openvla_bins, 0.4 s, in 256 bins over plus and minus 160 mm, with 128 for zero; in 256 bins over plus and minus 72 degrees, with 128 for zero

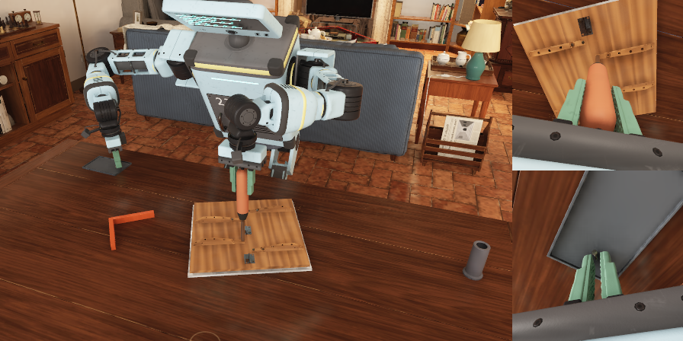R -505 -26 1587, 5 86 51, -38 -46 81, 9. L -34 44 1112, -1 87 49, -94 -18 29, 32. Base. Camera 784, 1 -87 -50

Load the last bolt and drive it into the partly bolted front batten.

130 128 129 128 128 128 22 128 128 128 128 128 128 1 128 128 128
